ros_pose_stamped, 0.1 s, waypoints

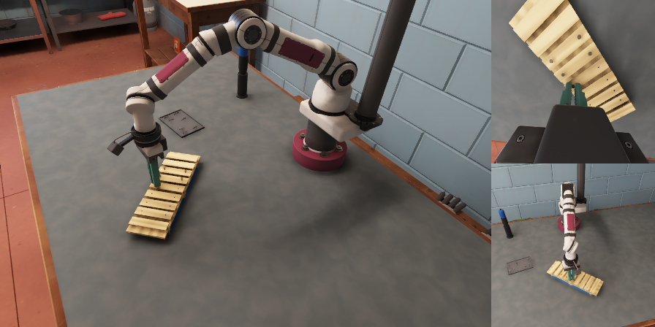R 509 -87 48, 0 0 -100, -9 100 0, 6. Camera 667 580 685, -42 -63 -66, -85 53 4
pose: {position: {x: 0.5090, y: -0.0873, z: 0.0484}, orientation: {x: -0.043, y: 0.999, z: -0.002, w: 0.000}}
gripper: {position: 0.0060}

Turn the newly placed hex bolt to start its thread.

pose: {position: {x: 0.5094, y: -0.0873, z: 0.0465}, orientation: {x: 0.107, y: 0.994, z: -0.003, w: 0.004}}
gripper: {position: 0.0200}
